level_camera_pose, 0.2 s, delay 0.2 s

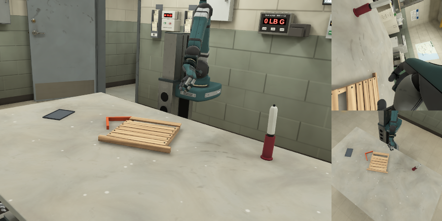R 94 312 1331, -47 84 -27, 28 -14 -95, 29, tips 16 16 107, 16 78 108, 6 43 74. Base. Camera 501, 2 29 96, 100 -6 0
R524578583453584473528486405029t500500500i500500500m500500500 B500500500

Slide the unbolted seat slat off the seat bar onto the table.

R501581589459591490501490401029
